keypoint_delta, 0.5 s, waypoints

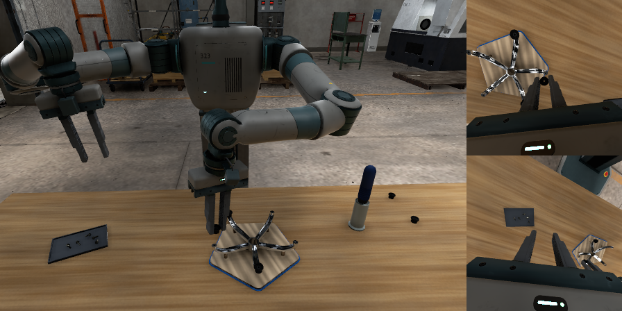R -358 315 623, 10 99 5, 96 -11 28, 40. L -49 469 523, -8 100 0, -88 -7 -46, 22. Camera 586, -1 46 89, 100 1 0

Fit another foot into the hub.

R464551473477495491479507487 L482531495529503505510498493
